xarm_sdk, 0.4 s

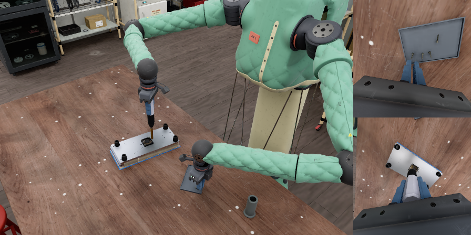R 691 -141 246, 0 0 -100, 81 59 0, 29. L 675 198 35, -1 0 -100, -97 -23 1, 7. Base. Camera 1261 790 1061, -48 -62 -62, -79 61 0
right.set_servo_cartesian([690.6, -141.2, 245.9, -179.8, 0.0, 126.1])
right.set_gripper_position(226)
left.set_servo_cartesian([675.2, 197.5, 35.3, 179.6, 0.0, -76.7])
left.set_gripper_position(55)
base.move(0.0, 0.0, 0.0)

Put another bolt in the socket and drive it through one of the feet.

right.set_servo_cartesian([691.9, -139.0, 237.9, -179.8, 0.0, 126.1])
right.set_gripper_position(146)
left.set_gripper_position(132)
base.move(0.0, -0.1, 0.0)
